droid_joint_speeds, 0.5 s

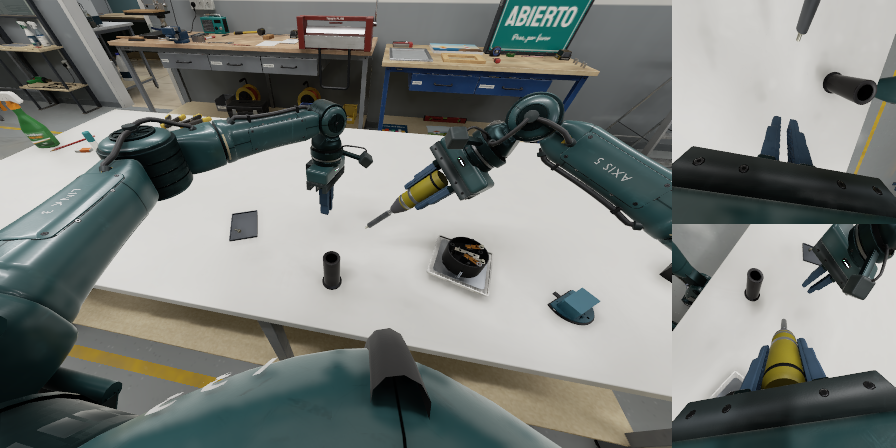R joints 74 38 -64 92 -82 75 -83, 518 -76 218, 7 59 -80, 72 52 45, 37. L joints 86 20 -89 66 91 -93 -56, 547 121 128, -12 1 -99, -97 20 12, 11. Torso joints 352. Base. Camera 109 15 522, 69 13 -71, 18 -98 0

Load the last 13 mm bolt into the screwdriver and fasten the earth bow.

[0.39, 0.16, -0.13, 0.00, -0.06, 0.74, -0.04, 1.00, 0.00, 0.00, 0.00, 0.00, 0.00, 0.00, 0.00, 0.90, 0.000, 0.000, 0.000, 0.000]
